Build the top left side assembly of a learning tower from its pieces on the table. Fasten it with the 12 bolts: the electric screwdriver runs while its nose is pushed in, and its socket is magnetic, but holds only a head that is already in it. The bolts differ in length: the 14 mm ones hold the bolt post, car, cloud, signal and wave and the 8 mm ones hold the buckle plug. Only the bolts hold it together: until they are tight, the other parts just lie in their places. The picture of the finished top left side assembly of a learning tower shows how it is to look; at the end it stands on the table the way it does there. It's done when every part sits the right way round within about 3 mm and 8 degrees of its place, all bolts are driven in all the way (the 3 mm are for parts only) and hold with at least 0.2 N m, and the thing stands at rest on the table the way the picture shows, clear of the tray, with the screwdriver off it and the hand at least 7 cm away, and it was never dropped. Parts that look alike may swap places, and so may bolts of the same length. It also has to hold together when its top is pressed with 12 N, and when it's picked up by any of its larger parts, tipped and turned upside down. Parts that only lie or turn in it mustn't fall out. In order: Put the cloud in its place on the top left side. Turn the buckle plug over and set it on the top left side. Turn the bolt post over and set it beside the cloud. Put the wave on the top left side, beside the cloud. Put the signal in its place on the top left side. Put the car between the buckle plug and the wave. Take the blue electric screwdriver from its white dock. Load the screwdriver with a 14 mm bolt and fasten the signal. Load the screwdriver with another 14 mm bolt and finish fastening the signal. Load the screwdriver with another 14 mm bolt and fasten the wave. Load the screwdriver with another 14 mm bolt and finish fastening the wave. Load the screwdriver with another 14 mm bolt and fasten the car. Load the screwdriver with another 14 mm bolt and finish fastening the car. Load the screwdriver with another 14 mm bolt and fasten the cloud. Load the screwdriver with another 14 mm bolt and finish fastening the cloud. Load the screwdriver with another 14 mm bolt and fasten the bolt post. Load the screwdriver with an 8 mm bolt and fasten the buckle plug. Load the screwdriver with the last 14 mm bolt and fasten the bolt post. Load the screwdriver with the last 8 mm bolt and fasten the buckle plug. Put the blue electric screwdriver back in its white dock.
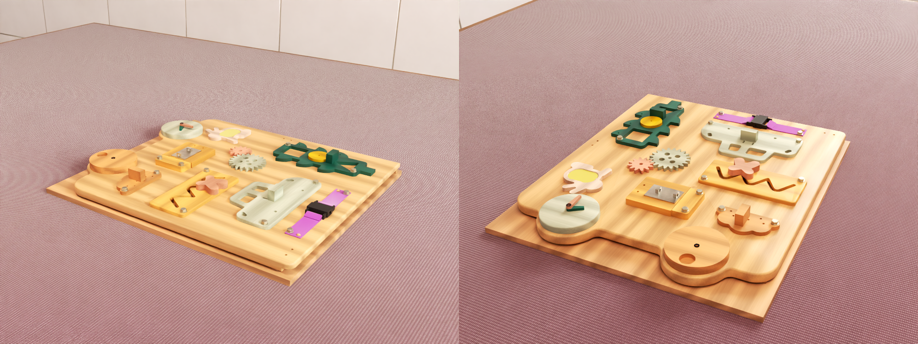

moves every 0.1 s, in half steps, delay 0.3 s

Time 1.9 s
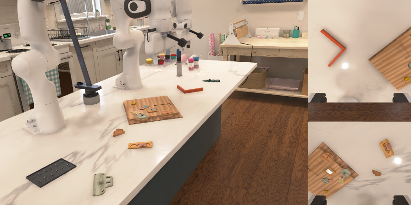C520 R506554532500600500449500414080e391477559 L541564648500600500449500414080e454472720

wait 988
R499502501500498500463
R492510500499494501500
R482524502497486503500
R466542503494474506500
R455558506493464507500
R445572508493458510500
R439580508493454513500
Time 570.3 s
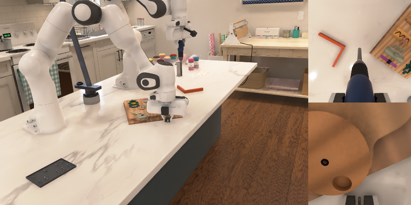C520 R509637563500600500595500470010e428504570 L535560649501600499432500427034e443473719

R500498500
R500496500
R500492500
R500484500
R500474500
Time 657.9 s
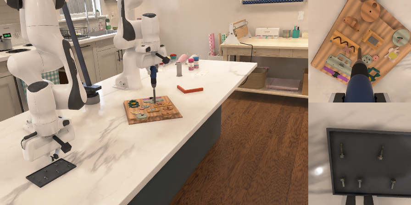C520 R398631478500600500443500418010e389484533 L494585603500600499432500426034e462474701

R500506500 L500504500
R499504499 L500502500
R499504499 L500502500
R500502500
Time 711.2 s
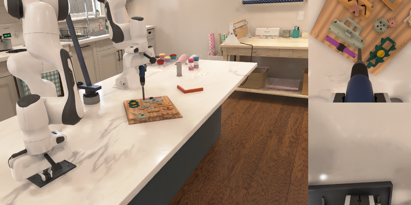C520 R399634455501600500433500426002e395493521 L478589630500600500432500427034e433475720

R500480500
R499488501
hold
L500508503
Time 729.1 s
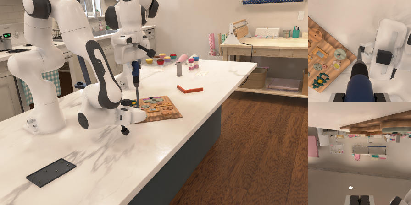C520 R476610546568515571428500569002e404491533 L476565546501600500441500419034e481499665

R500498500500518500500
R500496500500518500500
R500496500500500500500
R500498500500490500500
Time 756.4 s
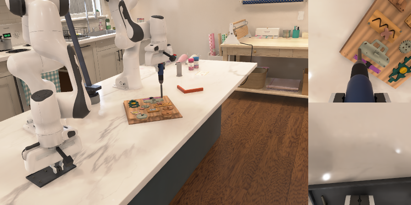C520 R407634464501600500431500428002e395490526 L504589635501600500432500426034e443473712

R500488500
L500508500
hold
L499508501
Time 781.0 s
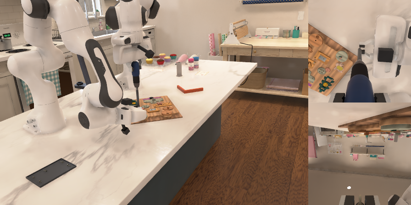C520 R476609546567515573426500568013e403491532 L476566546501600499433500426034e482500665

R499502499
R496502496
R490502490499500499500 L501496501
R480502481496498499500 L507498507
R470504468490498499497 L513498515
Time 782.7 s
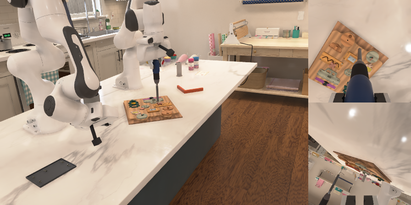C520 R445615517555558560417545532010e388481537 L500571575500600499433499426034e482483689

R433512437456468505500 L545524557
R433514437456466508500 L535528542
R431514439458464509500 L520530525
R431512439461462509500 L509526511
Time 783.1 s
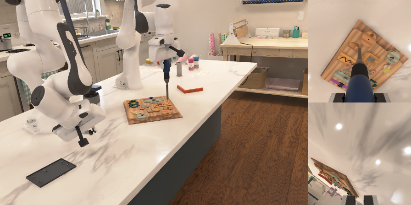C520 R430618504543577548414550496010e384479539 L513575591500600499432499426034e478479697

R433512437463460512500 L503520503
R433512437463460515500 L500510500500502500500
R433512437465460516500
R433512440468460516500
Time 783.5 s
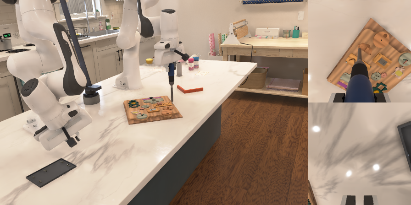C520 R416621491528591532418540459010e381479539 L518582597501600499433500426034e479479698

R437514444471462516500
R443514450473466516500
R457518461482476513500
R474518475489484509500
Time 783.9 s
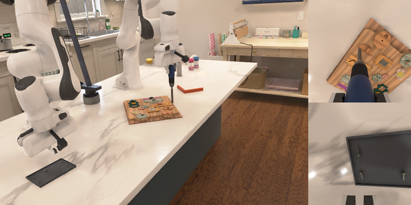C520 R401623478511598514432518429010e381480536 L518583597501600499432500427034e480479698

R488516486493492504500
R497510494
R500506500499500501500
hold
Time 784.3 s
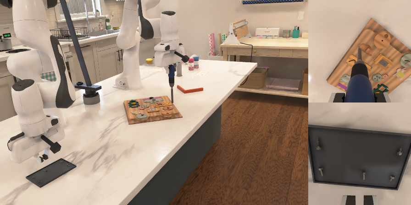C520 R392626469501600502447502416010e383482531 L518583597501600499432500427034e480479698

hold
hold
hold
hold
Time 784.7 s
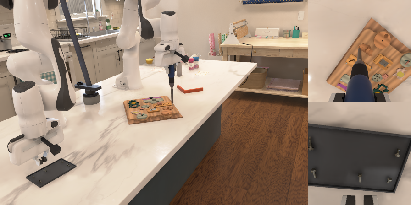C520 R391628469500600500447500415010e384483530 L518583597501600499432500427034e480479698

hold
hold
hold
hold
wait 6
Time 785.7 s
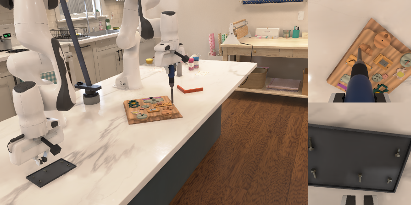C520 R391628469500600500447500415010e384483530 L518583597501600499432500427034e480479698

hold
hold
hold
hold
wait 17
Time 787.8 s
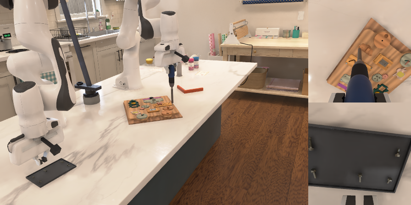C520 R391628469500600500447500415010e384483530 L518583597501600499432500427034e480479698

hold
hold
hold
hold
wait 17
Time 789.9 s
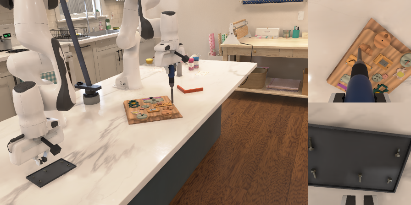C520 R391628469500600500447500415010e384483530 L518583597501600499432500427034e480479698

hold
hold
hold
hold
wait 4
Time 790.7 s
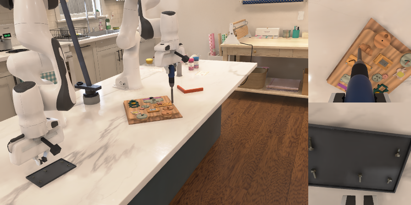C520 R391628469500600500447500415010e384483530 L518583597501600499432500427034e480479698

hold
hold
hold
hold
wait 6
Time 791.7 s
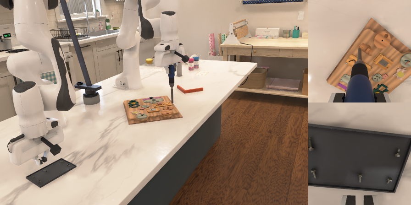C520 R391628469500600500447500415010e384483530 L518583597501600499432500427034e480479698

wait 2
R500502500 L500500500
R500508500 L500502500
R499518501 L501506501
R497526500 L503508500
R499530499 L501510499
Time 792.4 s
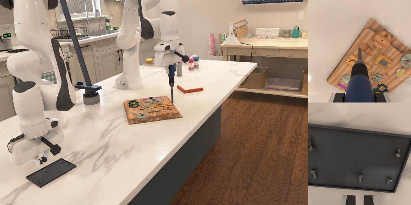C520 R391628469500600500447500415010e384483530 L518583597501600499432500427034e480479698

R499524499 L500508500
R500518500 L500506500
R500512500 L500504500
R500508500 L500504500
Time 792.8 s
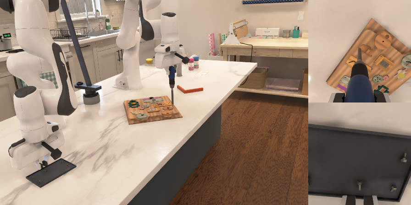C520 R391633469500600500447500415010e386486526 L518585597501600499432500427034e481480697

R499504499 L500502500
R500502500
hold
hold
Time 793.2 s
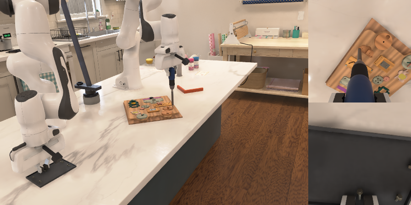C520 R391636469500600500447500415010e387488523 L518587597501600499432500427034e482480697

hold
hold
hold
L500500500
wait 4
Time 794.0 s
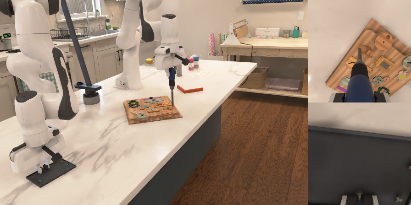C520 R391636469500600500447500415010e387488522 L518587597501600499432500427034e482480697

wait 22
R500500500500500500490
L500500500
L500502500
L500506500
L500508500
L500510500
L500510500
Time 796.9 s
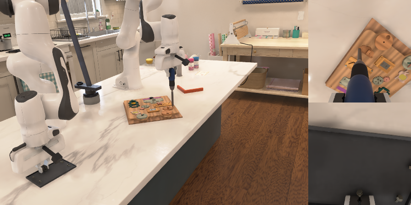C520 R391636469500600500447500415002e387488522 L518587597501600499432500427034e483480697

R500498500
R500496500 L499510501
R500488500
R500480500
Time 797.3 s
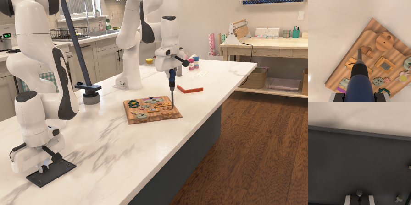C520 R391636469500600500447500415002e387488523 L518589597501600499432500427034e484481696

R500470500
R499468501
R500472500
R500480500
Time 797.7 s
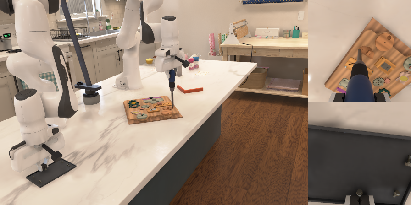C520 R391633468500600500447500415002e386487525 L518589597501600500432500427034e484481696

hold
R500498500 L500508503
hold
hold
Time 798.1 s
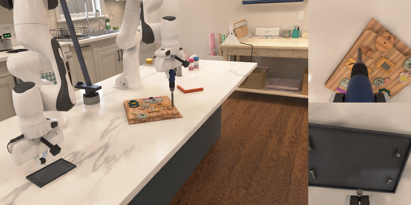C520 R391628469500600500448500415002e384483530 L518589597501600499432500427034e484481696

hold
L500508500
hold
hold
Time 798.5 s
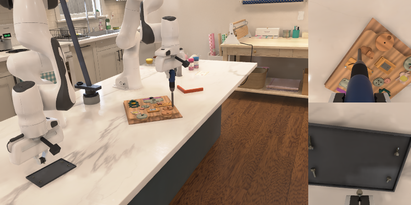C520 R391627469500600500447500415002e384483530 L518589597500600499432500427034e484481696

L499508501
hold
L499508501
hold
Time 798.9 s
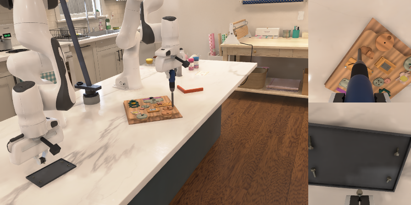C520 R391627469500600500447500415002e384483530 L518589597500600499432500427034e484481696

hold
hold
hold
L499508501
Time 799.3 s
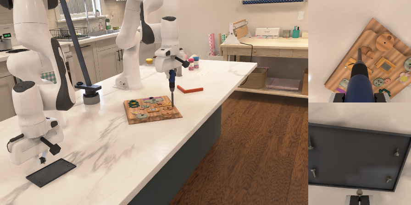C520 R391627469500600500447500415002e384483530 L518590597501600499432500427034e484481696

hold
hold
hold
L500508500
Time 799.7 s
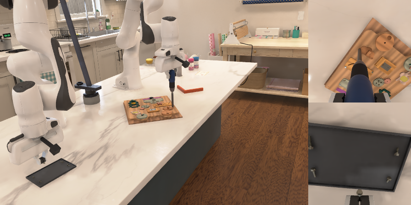C520 R391627469500600500447500415002e384483530 L518590597501600499432500427034e484481696

hold
L499510501
hold
hold
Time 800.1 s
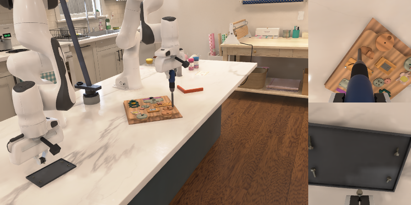C520 R391627469500600500447500415002e384483530 L518590597501600500432500427034e484481696

hold
hold
hold
hold
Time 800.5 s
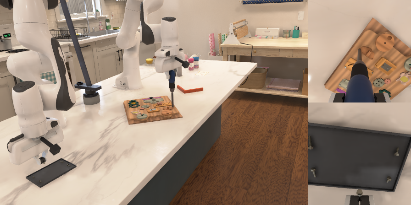C520 R391627469500600500447500415002e384483530 L518590597501600499432500427034e484481696

hold
L501508501
hold
hold
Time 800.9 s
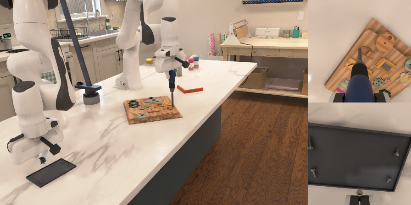C520 R391627469500600500447500415002e384483530 L518590597501600499432500427034e484481696

L499510501
hold
hold
hold
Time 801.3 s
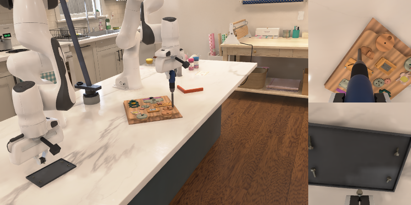C520 R391627469500600500447500415002e384483530 L518590597500600499432500427034e485482696

hold
hold
hold
hold
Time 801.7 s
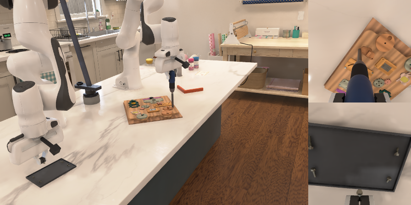C520 R391627469500600500447500415002e384483530 L518590597501600500432500427034e485482696

hold
hold
hold
hold
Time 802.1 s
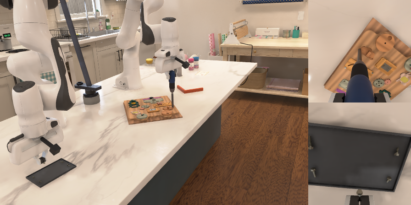C520 R391627469500600500447500415002e384483530 L518591597501600499433500426034e485482696

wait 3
L499504501
L499498501
L500490500
L500482500
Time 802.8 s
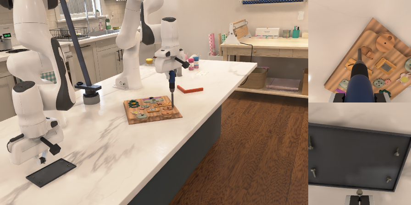C520 R391627469500600500447500415002e384483530 L518591597501600499432500427034e485482696

L500470500
L500460500
L500460500
L500466500
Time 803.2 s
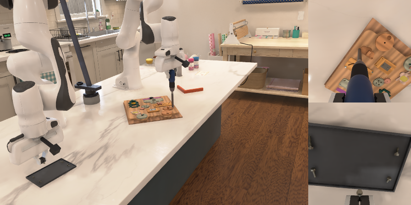C520 R391627469500600500447500415002e384483530 L518589597501600499432500427034e483481696

L500474500
hold
L501494499
hold
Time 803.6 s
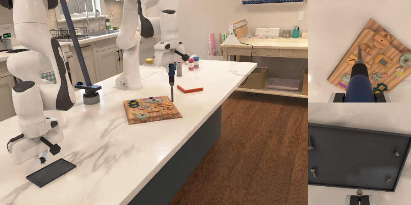C520 R391627469500600500447500415002e384483530 L518581597501600499432500427034e479479698

hold
hold
hold
hold
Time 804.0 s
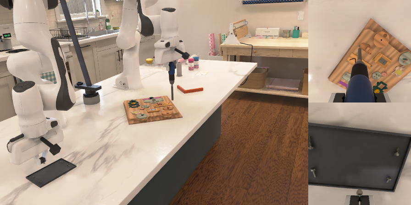C520 R391627469500600500447500415002e384483530 L518579597501600499432500427034e478478698

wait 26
R503498503501500499500 L497496497
R510494510504494496500 L491492489
R524490521508488491500 L481486476
R543486536515480484500 L468478461
R559480551519472477500 L457470444500502500500
R569476561522466471500 L448462433
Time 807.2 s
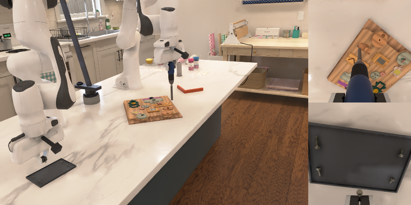C520 R393626470502600502450503413002e383482531 L517578596501600499432500427034e478478698

R575474567522464466500 L442460430500502500500
R576472568522462463500 L440458427
R576472568522464460500 L441460426e519524463
R577472567521466459500 L441458426499502501500
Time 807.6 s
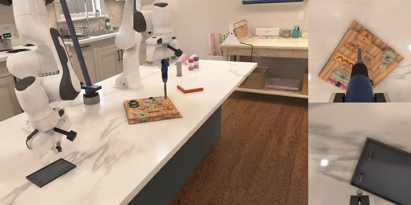C520 R406622481517597518472522407002e379479536 L507572583501600499432500427034e479480694

R579472568519466457500 L441458429499504501500
R577470567516468454500 L441458429
R576470568515470453500 L444462429
R576470568513472452500 L445464433499502499500
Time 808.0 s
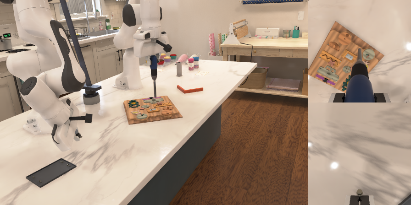C520 R422617496536585538506538408002e378477540 L494563568500600499431500428034e483485686

R577472570512474450500 L450468440
R576472568511476449500 L458476448
R576472568509480448500 L470486462
R577470567508482446500 L483492478
